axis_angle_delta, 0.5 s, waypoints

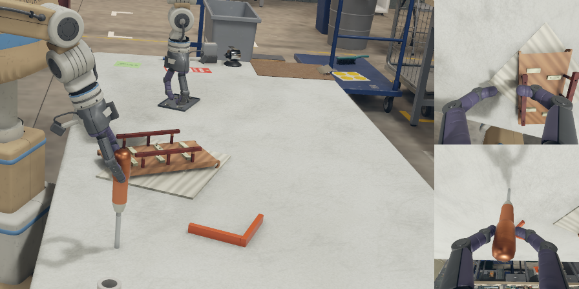R 457 -305 178, 39 16 -91, -36 93 1, 30, tips 0 -25 146, 0 21 145. L 372 290 130, 0 1 -100, 68 -73 0, 30, tips 0 23 130, 0 -23 131. Base. Camera 927 -1496 739, -22 91 -36, 96 26 9

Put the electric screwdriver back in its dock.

right position: -0.7 -0.4 -0.2; rotation: -0.46 0.89 0.00 3.9; gripper: 1.4; thumb: 0.0 2.6 -1.1; index: 0.0 -3.2 -1.5
left position: 0.0 0.0 0.0; thumb: 0.0 -0.1 0.0; index: 0.0 0.0 0.0
